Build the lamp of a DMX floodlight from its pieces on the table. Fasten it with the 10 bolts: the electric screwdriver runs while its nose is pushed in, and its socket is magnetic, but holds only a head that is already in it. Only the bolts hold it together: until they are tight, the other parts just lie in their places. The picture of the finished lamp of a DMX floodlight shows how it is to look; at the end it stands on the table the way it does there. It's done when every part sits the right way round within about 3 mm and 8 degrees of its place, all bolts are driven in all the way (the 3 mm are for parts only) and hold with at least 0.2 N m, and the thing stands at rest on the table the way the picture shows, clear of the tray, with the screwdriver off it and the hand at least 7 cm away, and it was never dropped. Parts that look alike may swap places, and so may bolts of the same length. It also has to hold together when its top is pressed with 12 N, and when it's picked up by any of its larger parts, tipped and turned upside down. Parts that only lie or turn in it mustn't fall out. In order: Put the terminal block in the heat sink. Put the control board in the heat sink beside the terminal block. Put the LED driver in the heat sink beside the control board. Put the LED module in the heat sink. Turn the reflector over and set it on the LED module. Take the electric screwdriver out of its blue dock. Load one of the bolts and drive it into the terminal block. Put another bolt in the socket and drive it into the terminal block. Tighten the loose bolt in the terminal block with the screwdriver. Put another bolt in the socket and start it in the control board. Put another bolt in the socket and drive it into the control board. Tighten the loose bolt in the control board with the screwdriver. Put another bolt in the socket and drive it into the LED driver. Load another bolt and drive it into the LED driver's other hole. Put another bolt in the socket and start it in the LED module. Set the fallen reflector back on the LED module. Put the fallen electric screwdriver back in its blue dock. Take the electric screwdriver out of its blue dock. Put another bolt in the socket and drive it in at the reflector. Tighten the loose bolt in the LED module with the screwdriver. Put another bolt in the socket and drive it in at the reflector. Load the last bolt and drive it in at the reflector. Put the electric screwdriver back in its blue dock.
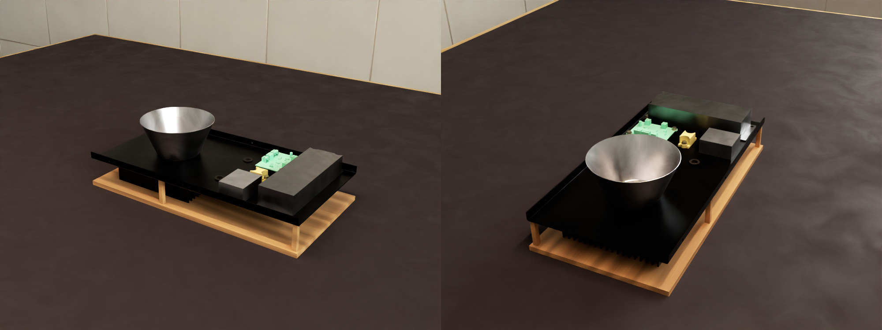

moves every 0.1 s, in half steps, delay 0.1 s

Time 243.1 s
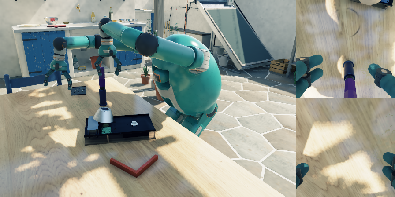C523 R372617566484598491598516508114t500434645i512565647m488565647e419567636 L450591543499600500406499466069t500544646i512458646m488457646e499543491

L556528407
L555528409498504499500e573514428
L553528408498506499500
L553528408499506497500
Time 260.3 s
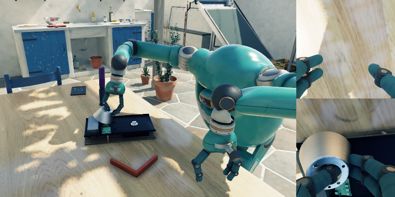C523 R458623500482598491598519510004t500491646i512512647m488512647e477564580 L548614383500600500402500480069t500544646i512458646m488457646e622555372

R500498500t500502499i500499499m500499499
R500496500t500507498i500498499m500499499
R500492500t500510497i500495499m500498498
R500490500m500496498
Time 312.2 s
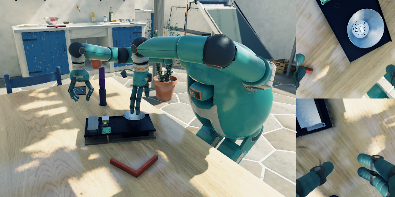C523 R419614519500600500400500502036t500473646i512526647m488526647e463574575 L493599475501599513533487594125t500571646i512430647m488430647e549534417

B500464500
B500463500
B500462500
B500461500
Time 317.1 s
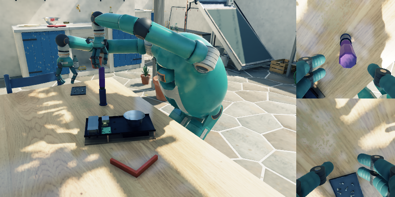C523 R383614577500600500400500502036t500473646i512526647m488526647e426575635 L435584570501600500536500593065t500544646i512462647m488462647e494532524

Lt500478496
Lt500504501i500492501m500492501
hold
hold
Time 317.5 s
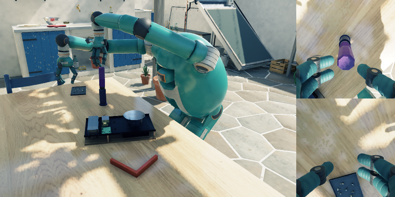C523 R383614577500600500400500502036t500473646i512526647m488526647e426575635 L435584570500600500536500593043t500530644i512471646m488471646e494532525

hold
hold
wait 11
L500508500
L500520500
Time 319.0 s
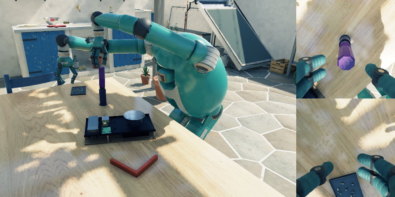C523 R383614577500600500400500502036t500473646i512526647m488526647e426575635 L435584570500600500536500593060t500539646i512462647m488462646e494532525

L498540499
L500560500
L500574500500502500500
L500578500
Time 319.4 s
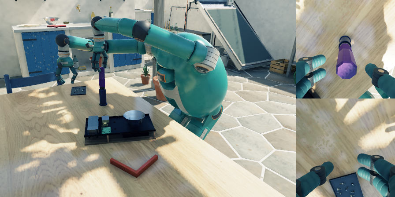C523 R383614577500600500400500502036t500473646i512526647m488526647e426575635 L435590570500600500536500593060t500539646i512462647m488462646e493536523

L500572500
L500560500
L500544500
L500532500
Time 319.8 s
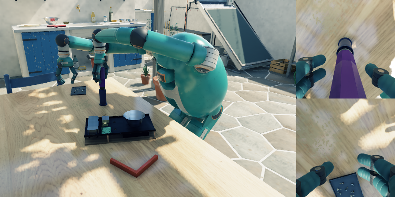C523 R383614577500600500400500502036t500473646i512526647m488526647e426575635 L435606570500600500537500593060t500539646i512462647m488462646e491542521

L498518499
L500508500
hold
Lt500498500i500502500m500502500
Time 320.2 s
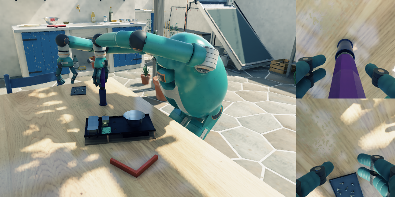C523 R383614577500600500400500502036t500473646i512526647m488526647e426575635 L435612570500600500537500593060t500539646i512462647m488462646e490545520

Lt500490500i500510500m500510500
Lt500488500i500512500m500512500
Lt500488500i500512500m500512500
Lt500487500i500512500m500512500
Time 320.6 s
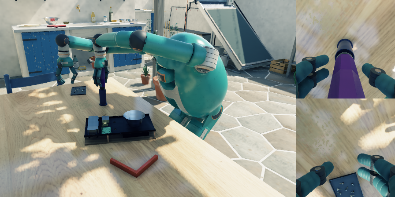C523 R383614577500600500400500502036t500473646i512526647m488526647e426575635 L435612570500600500537500593046t500532646i512469647m488469647e490545520

Lt500495499i500503500m500503500
Lt500486495i500510497m500510497
Lt500479491i500516494m500516494
Lt500477490i500519494m500518494
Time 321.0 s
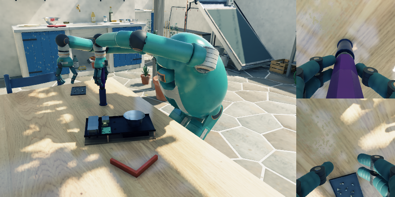C523 R383614577500600500400500502036t500473646i512526647m488526647e426575635 L435612570500600500537500593026t500521645i512478646m488478646e490545520

Li500519494m500518494
Lt500479491
Li500517494m500516494
Lt500480491
Lt500481492i500516494m500515495
hold
Lt500482493i500515495
Lm500514495
hold
hold
hold
Li500514495
Lt500483493m500513496
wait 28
R500498500 L500498500
R500486500e502502494 L500486500
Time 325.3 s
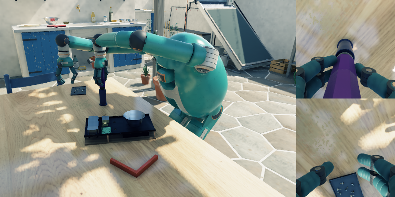C523 R383614577500600500400500502036t500473646i512526647m488526647e426575635 L435612570500600500537500593023t500519644i512480646m488480646e490545520

R500466500499500502500e506498487 L500466500499500502500e503488499
R500450500e512486482 L500448500
R500450500e514476478 L500448500499500502500e508476503
R500468500e515482477 L500462500
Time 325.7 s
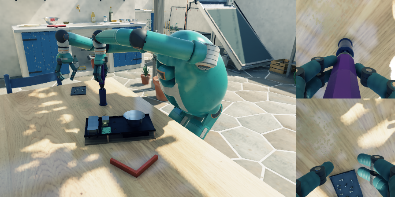C523 R382607577499600499400499502036t500473646i512526647m488526647e428573632 L434606570499600500537501593023t500519644i512480646m488480646e491541521

Re514502478 L500484500501500498500e502504504
R502506501501500498500 L498498499
L501506498501500498500
hold
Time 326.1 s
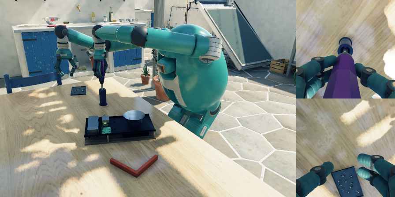C523 R383603577500600500400500503036t500473646i512526647m488526647e430572628 L435601570500600500537500593023t500519644i512480646m488480646e491541521

hold
R501498498
Lt500484494
hold
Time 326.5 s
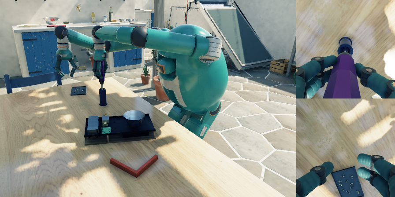C523 R383603577500600500400500503036t500473646i512526647m488526647e430572628 L435601570500600500537500593023t500519644i512480646m488480646e491541521

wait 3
Lm500512496
Li500513496
Lt500484494
hold
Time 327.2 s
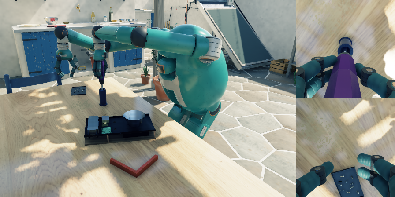C523 R383604577500600500400500503036t500473646i512526647m488526647e430572628 L435601570500600500537500593023t500520645i512480646m488480646e491541521

hold
hold
Lt500485494
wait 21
Rt500494502i500506502m500506502
Rt500480504i500521504m500521504
Rt500466503i500537502m500534502
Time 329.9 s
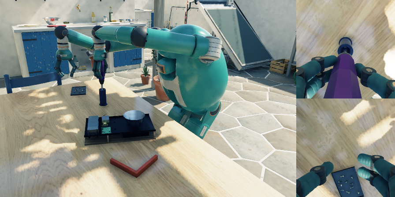C523 R383603577500600500400500503036t500473646i512526647m488526647e430572628 L435601570500600500537500593023t500520645i512480646m488480646e491541521

Rt500463499i500538498m500535499
Rt500471496i500527496m500530496
Ri500515496
Rt500492497i500507498
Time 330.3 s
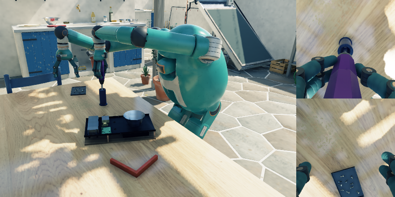C523 R383603577500600500400500503109t500436649i512563649m488561650e430572628 L435601570500600500537500593023t500520645i512480646m488480646e491541521

hold
hold
hold
hold
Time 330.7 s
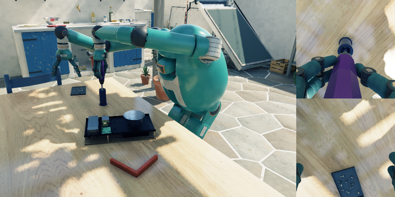C523 R383603577500600500400500503126t500425645i512574647m488574647e430572628 L435601570500600500537500593023t500520645i512480646m488480646e491541521

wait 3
Rt500502500i500499500m500499500
R499502509t500510500i500491500m500491500 L500490500
R500506522500498500500t500513500i500488500m500488500 L502480501
R501510546t500512500i500489500m500489499e501492553 L501460503
R503516572500496500500t500509500i500489500m500490499e504478586 L499442502
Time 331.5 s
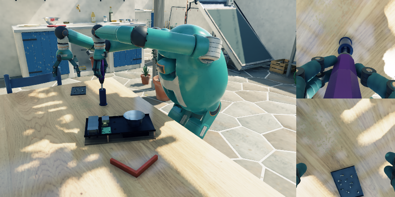C523 R383604579500600500400500502115t500433646i512565647m488566647e430573630 L435600570500600500537500593023t500520645i512480646m488480646e492540521

R502520592500494500500t500506500i500489500m500489500e512468603 L501430496500496500500
R504526603500494500500t500505500i500489500m500488500e522474602 L500428488502490501500
R505524601500496500500t500505500i500489500m500488500 L499444468503476502500
R504524593500496500500t500507500i500491499m500494500 L500470445507458504500
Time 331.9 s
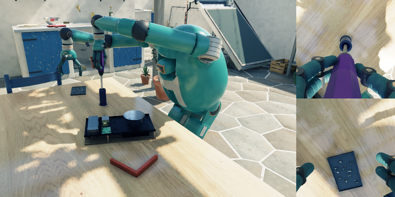C523 R383608597500600500400500498092t500443646i512552647m488552647e433568650 L434586569499600501534500594023t500520645i512480646m488480646e493533522

R502520573501496498500t500508500i500496500m500495500 L501488429509446504500
R502510549501496498500t500509500i500497499m500496499 L503490426509442504500
R501504527t500499500i500497500m500497500 L502488427511442502500
Rt500509500i500488498m500489499 L502488427511444502500
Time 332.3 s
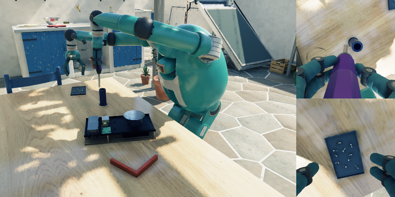C523 R383612613500600500400500495076t500451646i512545646m488545646e438567663 L435582556495600505498495600023t500520645i512480646m488480646e497530507

R501500503t500520498i500482497m500482497 L502490427512444500500
R500500500t500524497i500482497m500482497 L499490428513444502500i500513495
Rt500497499i500508501m500508500 L499490428514444500500
L501490429514444500500
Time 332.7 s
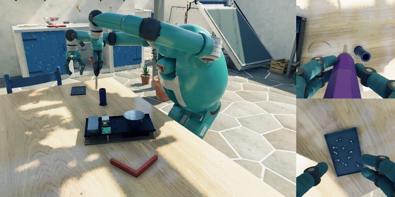C523 R383613614500600500400500495043t500468644i512529644m488529644e438567664 L435580540490599511458485589023t500520645i512480646m488480646e503529492

Rt500486500 L503490430514444497500
Ri500506500 L501490429514444497500
L500492433514448497500
L500492438514452497500
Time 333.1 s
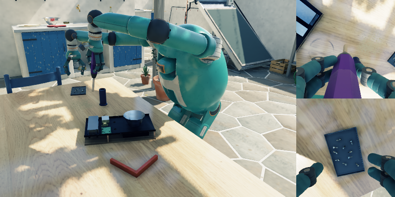C523 R384613614500600501400500495068t500457644i512542646m488542645e438567664 L435578525485597517425478562023t500520645i512480646m488480646e510530481

L500492452512462496500
L500494467508474498500
L501496484506488499500
L502496494501496498500
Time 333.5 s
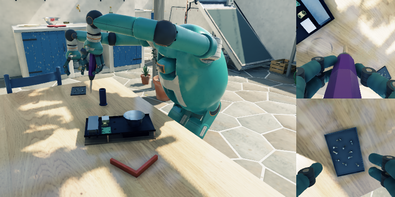C523 R384613614500600501400500495070t500456644i512543646m488543645e438567664 L435577515482596521411475538023t500520645i512480646m488480646e515530475

hold
L500496500499500502500
L500498500
hold
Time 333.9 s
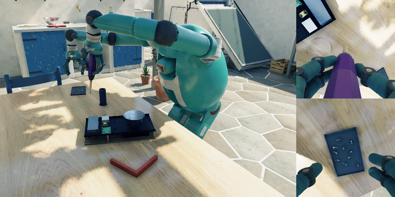C523 R383613614500600501400500495070t500456644i512543646m488543645e438567664 L435577514482596521410475535023t500520645i512480646m488480646e515530474

hold
hold
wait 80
R500500500500498500500t500503496i500496494m500496494
R500506500499492502500t500508491i500489485m500488485
